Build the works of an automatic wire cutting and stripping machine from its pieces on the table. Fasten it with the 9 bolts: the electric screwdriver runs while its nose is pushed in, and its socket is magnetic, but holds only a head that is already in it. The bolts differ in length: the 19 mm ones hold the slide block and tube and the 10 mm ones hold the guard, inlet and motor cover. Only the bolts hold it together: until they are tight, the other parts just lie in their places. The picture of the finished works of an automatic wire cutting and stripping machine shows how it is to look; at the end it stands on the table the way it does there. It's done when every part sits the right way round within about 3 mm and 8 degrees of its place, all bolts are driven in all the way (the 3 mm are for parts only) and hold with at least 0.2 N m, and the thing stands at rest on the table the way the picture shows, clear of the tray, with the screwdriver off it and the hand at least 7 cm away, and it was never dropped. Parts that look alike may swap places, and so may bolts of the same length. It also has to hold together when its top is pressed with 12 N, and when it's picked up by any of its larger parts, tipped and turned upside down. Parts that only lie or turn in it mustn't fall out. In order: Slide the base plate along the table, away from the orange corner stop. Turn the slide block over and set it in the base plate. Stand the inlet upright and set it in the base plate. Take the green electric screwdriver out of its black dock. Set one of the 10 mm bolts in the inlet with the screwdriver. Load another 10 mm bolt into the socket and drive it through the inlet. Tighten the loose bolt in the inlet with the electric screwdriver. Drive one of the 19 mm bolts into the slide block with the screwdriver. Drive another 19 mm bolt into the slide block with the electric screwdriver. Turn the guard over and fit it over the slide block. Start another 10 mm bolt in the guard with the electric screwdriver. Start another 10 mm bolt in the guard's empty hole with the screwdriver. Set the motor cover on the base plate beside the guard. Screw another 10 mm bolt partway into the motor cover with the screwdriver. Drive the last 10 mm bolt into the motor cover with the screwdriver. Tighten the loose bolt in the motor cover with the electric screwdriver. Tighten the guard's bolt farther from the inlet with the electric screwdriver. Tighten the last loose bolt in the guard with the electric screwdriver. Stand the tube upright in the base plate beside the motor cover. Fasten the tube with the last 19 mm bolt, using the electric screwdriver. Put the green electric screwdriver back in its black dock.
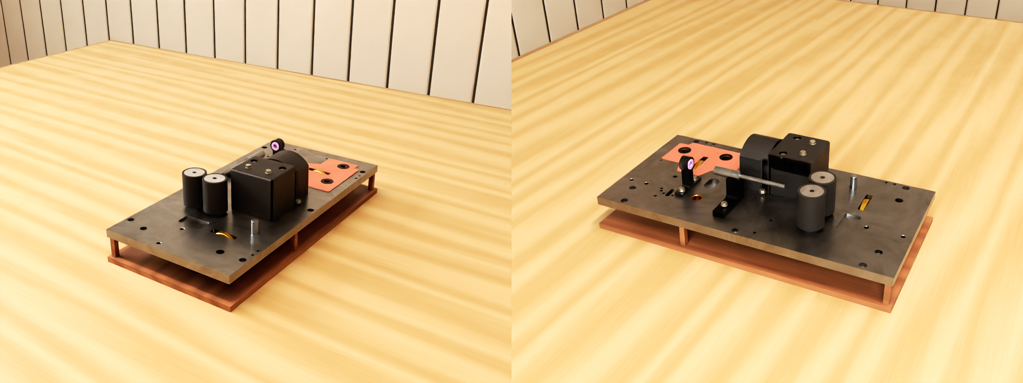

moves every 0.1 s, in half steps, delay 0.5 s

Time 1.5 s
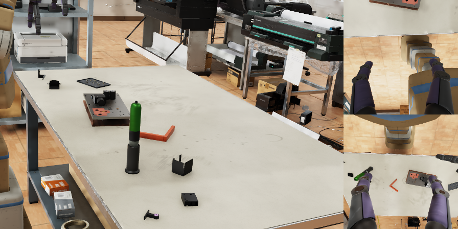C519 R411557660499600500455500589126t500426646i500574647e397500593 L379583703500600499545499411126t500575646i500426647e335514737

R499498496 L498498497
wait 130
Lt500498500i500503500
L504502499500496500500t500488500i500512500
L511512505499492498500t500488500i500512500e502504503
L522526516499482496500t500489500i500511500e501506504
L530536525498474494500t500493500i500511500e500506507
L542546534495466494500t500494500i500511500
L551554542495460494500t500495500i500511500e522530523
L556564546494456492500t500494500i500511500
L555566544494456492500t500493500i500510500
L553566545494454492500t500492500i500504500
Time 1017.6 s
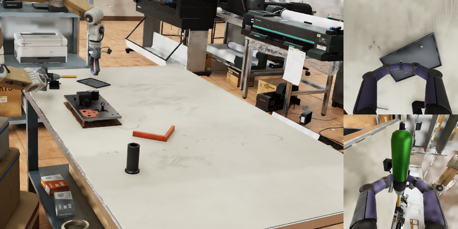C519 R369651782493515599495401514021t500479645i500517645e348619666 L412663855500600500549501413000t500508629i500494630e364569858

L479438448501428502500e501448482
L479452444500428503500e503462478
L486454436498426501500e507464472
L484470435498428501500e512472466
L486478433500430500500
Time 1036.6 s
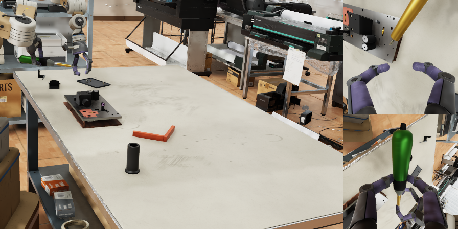C519 R365628772512577563504437577021t500479645i500517646e373581679 L410645783520592465429538560047t500532630i500469631e368566851

R545462450529544526500 L500470443416462524500
R545472457528542524500 L501472450422470522500
R547480463529542523500 L501474457433476520500e471572481
R550486466529542523500 L498482467447484516500
R549488469529542523500 L498490477465492510500
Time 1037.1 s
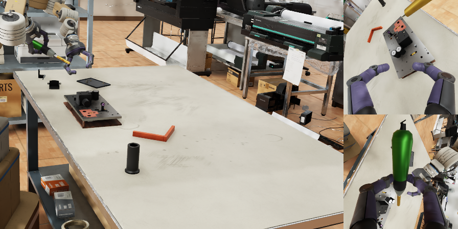C519 R373612758521566572545428552021t500479645i500517646e370577658 L411637768540562433411545489047t500532630i500469631e357584864

R551490475531542522500 L498494487481496504500
R552496477533542521500 L496496495490498500500
R553498481534540520500 L497496500
R551500482534540520500
R551504488535540517500
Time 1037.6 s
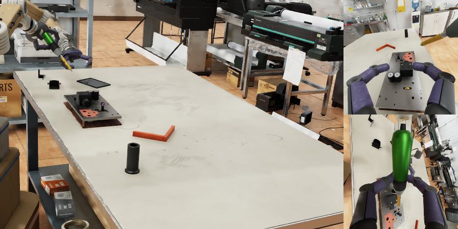C519 R386606748536553577574433511021t500479645i500517646e361583643 L412630756551524417414507449047t500532630i500469631e349602862

R550506493536542516500
R546508496536542516500
R545508497538540514500
R540510498538536512500
R538514497537536510500
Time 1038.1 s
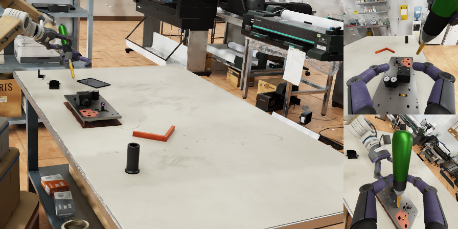C519 R401605742555540573581453466021t500479645i500517646e354593638 L412629754552517416415500447047t500532630i500469631e347605860

R529518499530530508500
R520518503524522505500
R508514504516514501500
R502508503
R498504501503504498500i500463479
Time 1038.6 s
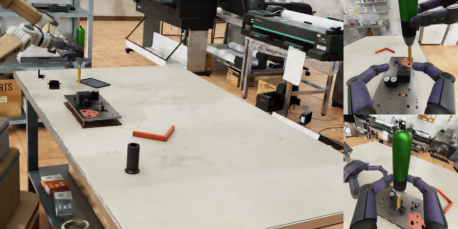C519 R414608740574528562567482428021t500479645i500517646e347609644 L412629754552517416415500447047t500532630i500469631e347605860

hold
hold
hold
hold
hold
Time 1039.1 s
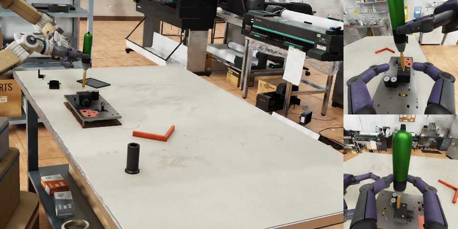C519 R420613740582522552554499416022t500480644i500518646e340620653 L412629754552517416415500447047t500532630i500469631e347605860

hold
hold
hold
hold
hold
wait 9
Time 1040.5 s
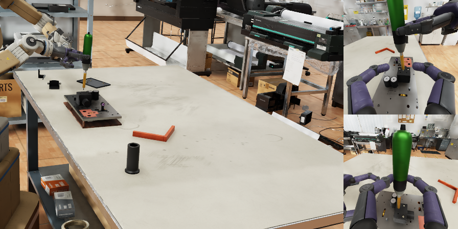C519 R420613740583521552553500415021t500480644i500518646e339621653 L412629754552517416415500447047t500532630i500469631e347605860

Rt500526488
hold
hold
hold
hold
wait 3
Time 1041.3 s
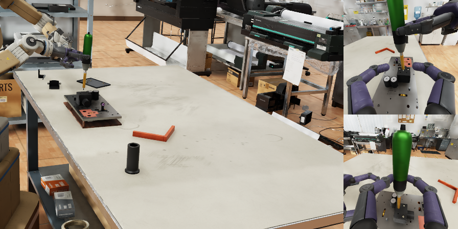C519 R420613740583521552553500415022t500480645i500518646e339621653 L412629754552517416415500447047t500532630i500469631e347605860

hold
hold
hold
hold
hold
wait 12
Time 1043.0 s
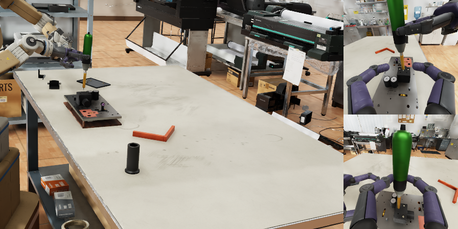C519 R420613740583521552553500415022t500480645i500518646e339621653 L412629754552517416415500447047t500532630i500469631e347605860

R500498500500500497500
R502502499502500496500
R502504499502500493500
R500504500504500492500
R500504500
R500500500
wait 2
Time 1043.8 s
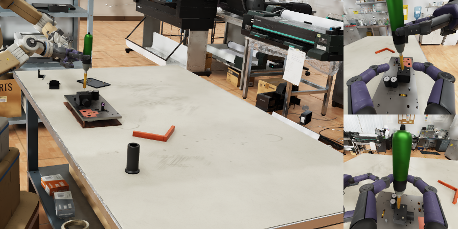C519 R420614740583520552553499415022t500480645i500518646e338622654 L412629754552517416415500447047t500532630i500469631e347605860

hold
hold
hold
hold
hold
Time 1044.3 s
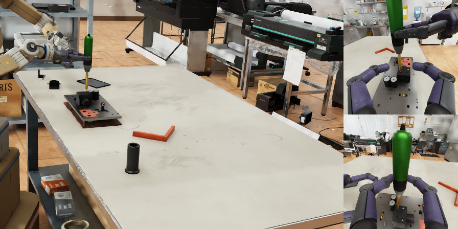C519 R421615740584516552553499415022t500480645i500518646e337623654 L412629754552517416415500447047t500532630i500469631e347605860

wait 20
Ri500463478
hold
hold
hold
hold
hold
hold
hold
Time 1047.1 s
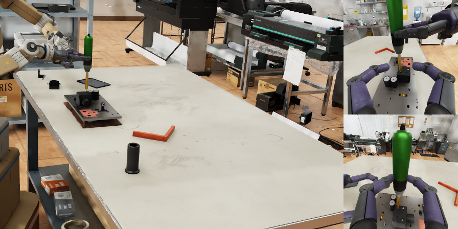C519 R421615740584516552553499415022t500480645i500518646e337623654 L412629754552517416415500447047t500532630i500469631e347605860

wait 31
R496498501
hold
hold
hold
R497498500
hold
R497500500
hold
R499500498
R499500498
hold
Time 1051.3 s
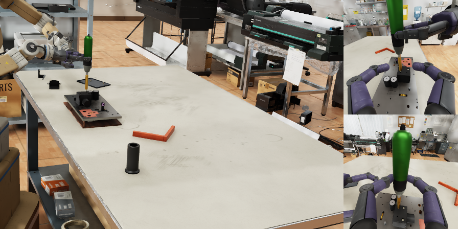C519 R421615740584516552553499415022t500480645i500518646e337623654 L412629754552517416415500447047t500532630i500469631e347605860

R497496500
Ri500462478
hold
hold
hold
hold
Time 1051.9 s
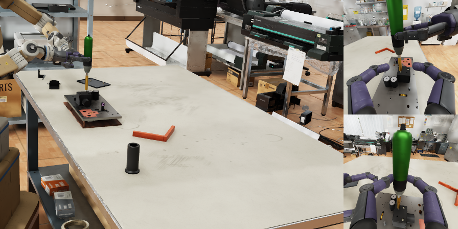C519 R421616740584516552553499415022t500480645i500518646e336623654 L412629754552517416415500447047t500532630i500469631e347605860

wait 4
R498494501
R498492501
hold
hold
R496498498
hold
R496498501
R497498500
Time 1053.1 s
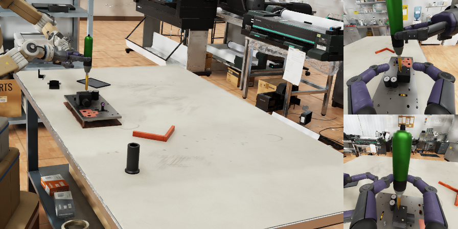C519 R421616740584516552553499415022t500479645i500517646e337623654 L412629754552517416415500447047t500532630i500469631e347605860

R499500498
hold
R497496500
hold
hold
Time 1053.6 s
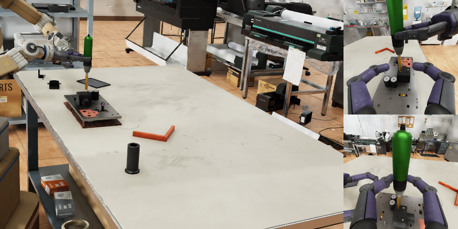C519 R421616740584516552553499415022t500479645i500517646e336623654 L412629754552517416415500447047t500532630i500469631e347605860

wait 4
Rt500525489
hold
hold
hold
R500494500
hold
hold
hold
R497498500
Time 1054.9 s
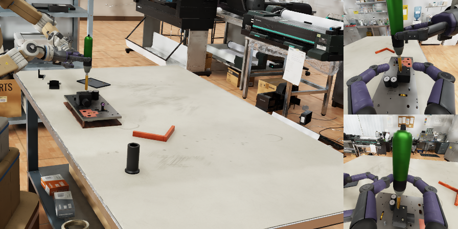C519 R421616740584516552553499415022t500479645i500517646e336623654 L412629754552517416415500447047t500532630i500469631e347605860

R497500500
R497500500
R497496500
hold
hold
hold
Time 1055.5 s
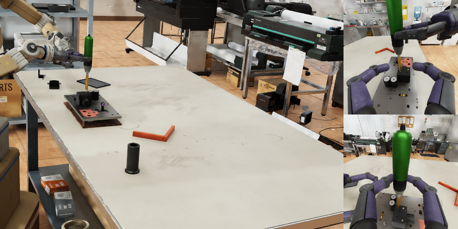C519 R421616740584516552553499415022t500479645i500517646e337623654 L412629754552517416415500447047t500532630i500469631e347605860

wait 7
R496496501
hold
R497494502
hold
R498496501
R498498501
R498500501
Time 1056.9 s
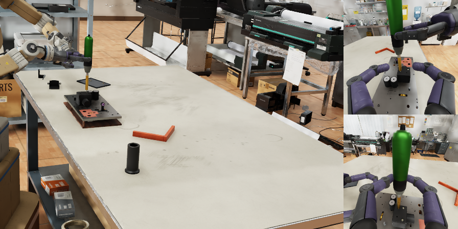C519 R421616740584516552553499415022t500479645i500517646e336623654 L412629754552517416415500447047t500532630i500469631e347605860

R497500500
R497496500
hold
hold
hold
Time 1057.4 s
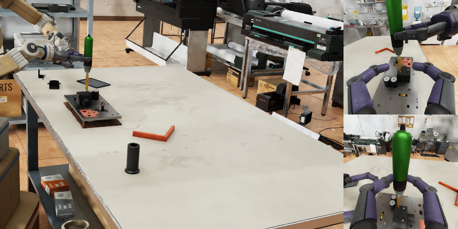C519 R421616741584516552553499415022t500479645i500517646e336624655 L412629754552517416415500447047t500532630i500469631e347605860

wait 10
Ri500462477
hold
R497498500
R497500500
hold
R497496500
hold
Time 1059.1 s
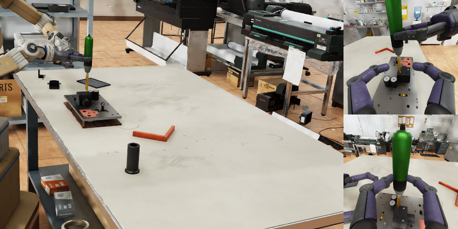C519 R421616741584516552553499415022t500479645i500517646e336624655 L412629754552517416415500447047t500532630i500469631e347605860

hold
hold
hold
hold
hold
hold
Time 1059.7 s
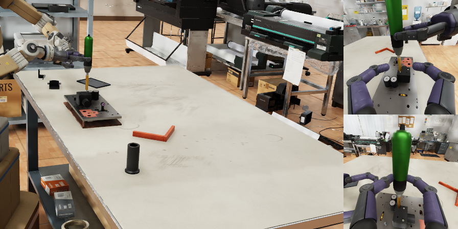C519 R421616741584516552553499415022t500479645i500517646e336624655 L412629754552517416415500447047t500532630i500469631e347605860

hold
hold
R497494500i500463478
R497492500
R497490500
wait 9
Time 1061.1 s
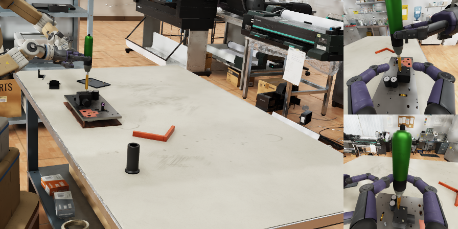C519 R421615741584516552553499415022t500479645i500517646e337623655 L412629754552517416415500447047t500532630i500469631e347605860

hold
hold
hold
hold
hold
hold
hold
Rt500526488
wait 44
R496498498
hold
R496498498
R497498500
R497500500
R498500501
R498500501
R497496500
hold
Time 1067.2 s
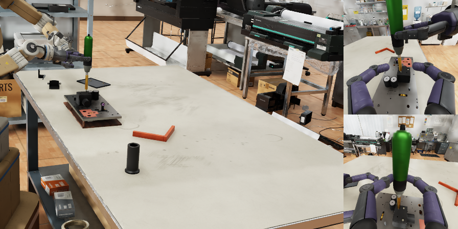C519 R421616740584516552553499415022t500479645i500517646e336624655 L412629754552517416415500447047t500532630i500469631e347605860

hold
hold
hold
hold
hold
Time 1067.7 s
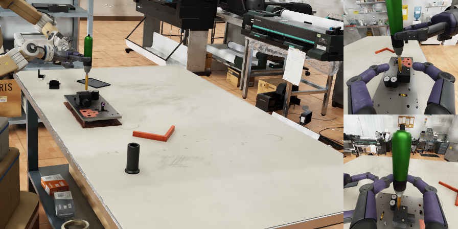C519 R421616741584516552553499415022t500479645i500517646e336624655 L412629754552517416415500447047t500532630i500469631e347605860

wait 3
R498494501
hold
R498492501
hold
R496494498
R496498498
hold
R499500498
R500500500
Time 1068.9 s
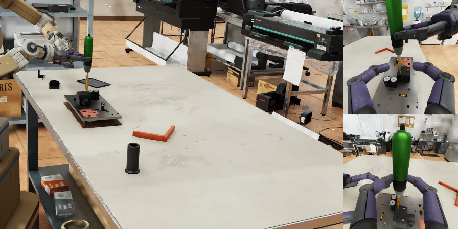C519 R421615741584516552553499415022t500479645i500517646e336624655 L412629754552517416415500447047t500532630i500469631e347605860

R497500500
R497496500
R497496500
hold
hold
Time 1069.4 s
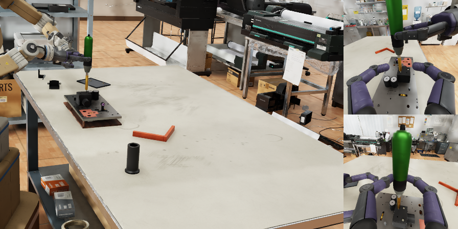C519 R421616740584516552553499415022t500479645i500517646e336624655 L412629754552517416415500447047t500532630i500469631e347605860

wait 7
R497494500
hold
R498494501
hold
R497496500
R497498500
hold
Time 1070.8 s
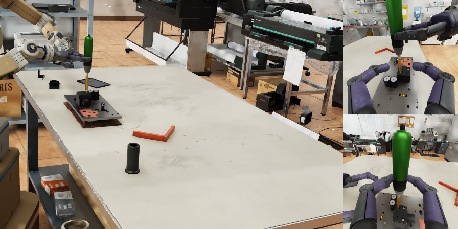C519 R421616741584516552553499415022t500479645i500517646e336624655 L412629754552517416415500447047t500532630i500469631e347605860

R497498500
R497500500
hold
R497496500
hold
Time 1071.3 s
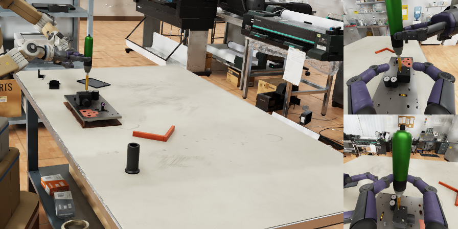C519 R421616741584516552553499415022t500479645i500517646e336624655 L412629754552517416415500447047t500532630i500469631e347605860

hold
hold
hold
hold
hold
hold
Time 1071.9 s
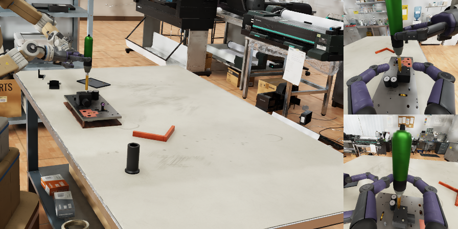C519 R421616741584516552553499415022t500479645i500517646e336624655 L412629754552517416415500447047t500532630i500469631e347605860

hold
hold
R497494500
hold
hold
hold
R498496501
R498498501
hold
R497500500
hold
R497496500
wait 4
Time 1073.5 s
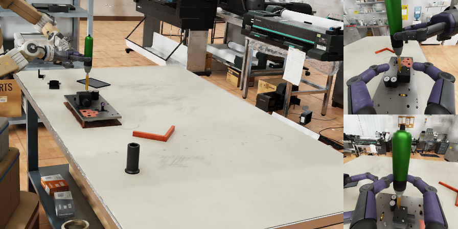C519 R421616741584516552553499415022t500479645i500517646e336624655 L412629754552517416415500447047t500532630i500469631e347605860

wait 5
R496496501
R496494501
hold
hold
R498496501
R497498500
R497500500
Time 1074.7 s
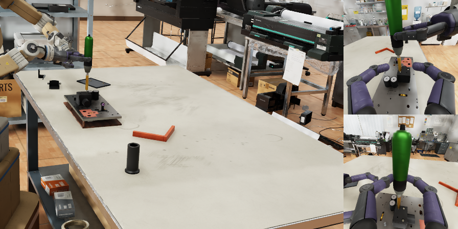C519 R421616741584516552553499415022t500479645i500517646e336624655 L412629754552517416415500447047t500532630i500469631e347605860

R497500500
R497496500
hold
hold
hold
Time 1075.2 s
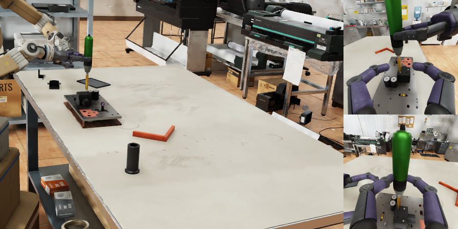C519 R421616741584516552553499415022t500479645i500517646e336624655 L412629754552517416415500447047t500532630i500469631e347605860

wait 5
R498496501
R498494501
R497492500
R499490498
hold
hold
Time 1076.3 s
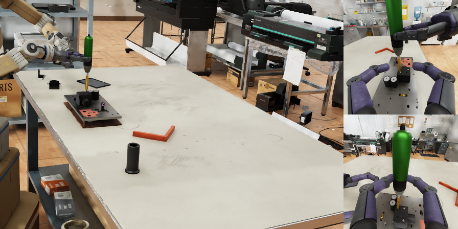C519 R421616741584516552553499415022t500479645i500517646e336624655 L412629754552517416415500447047t500532630i500469631e347605860

hold
hold
hold
hold
hold
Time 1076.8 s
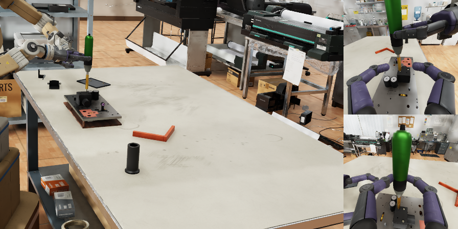C519 R421615741584516552553499415022t500479645i500517646e337624655 L412629754552517416415500447047t500532630i500469631e347605860

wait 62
R496498498
R496500498
hold
R497498500
R497498500
R497500500
R499500498
R499502498
R497496500
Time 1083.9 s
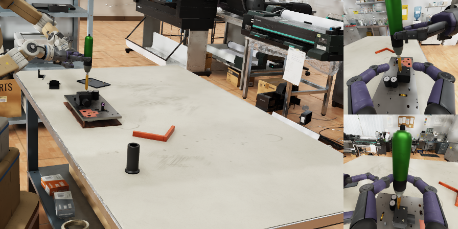C519 R421616741584516552553499415022t500479645i500517646e336624655 L412629754552517416415500447047t500532630i500469631e347605860

hold
hold
hold
hold
hold
hold
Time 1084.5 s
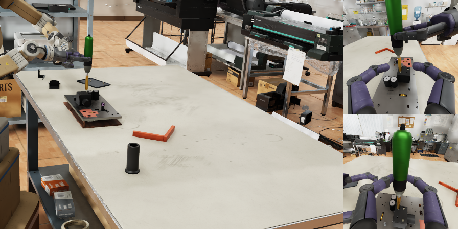C519 R421616741584516552553499415022t500479645i500517646e336624655 L412629754552517416415500447047t500532630i500469631e347605860

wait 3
R499494498
R499492498
R498492501
hold
R497496500
R497498500
R497500500
R497500500
R498500497
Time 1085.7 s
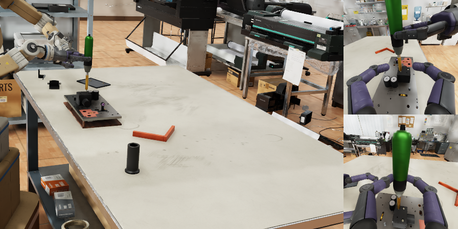C519 R421615741584516552553499415022t500479645i500517646e336624655 L412629754552517416415500447047t500532630i500469631e347605860

hold
R497496500
hold
hold
hold
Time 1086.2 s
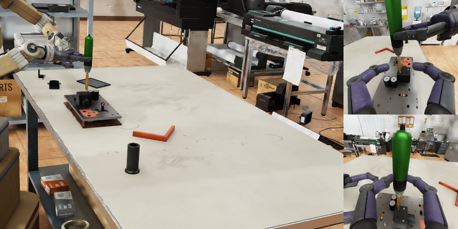C519 R421616741584516552553499415022t500479645i500517646e336624655 L412629754552517416415500447047t500532630i500469631e347605860

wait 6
R497494500
hold
R498494501
hold
hold
R497498500
hold
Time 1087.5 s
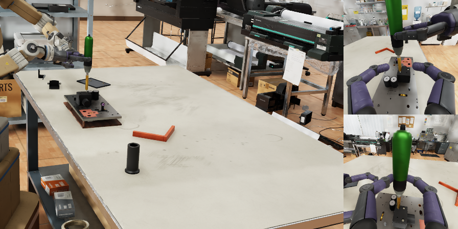C519 R421616741584516552553499415022t500479645i500517646e336624655 L412629754552517416415500447047t500532630i500469631e347605860

R497498500
R497498500
R498500501
R497500500
R497496500
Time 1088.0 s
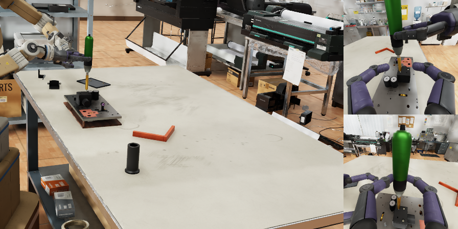C519 R421616741584516552553499415022t500479645i500517646e336624655 L412629754552517416415500447047t500532630i500469631e347605860

hold
hold
hold
hold
hold
hold
